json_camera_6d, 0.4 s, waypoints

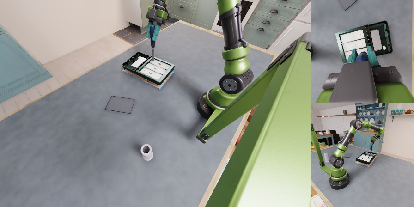R -21 -372 619, -30 80 52, -80 -51 32, 33. Camera 533, 0 -55 -84
{"arm": {"position": [-0.021, -0.372, 0.619], "rotation": [-0.516, 0.323, -0.793, -0.803, -0.505, 0.317], "gripper": 0.033}}

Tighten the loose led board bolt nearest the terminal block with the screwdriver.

{"arm": {"position": [-0.021, -0.370, 0.620], "rotation": [-0.516, 0.319, -0.795, -0.803, -0.503, 0.319], "gripper": 0.000}}
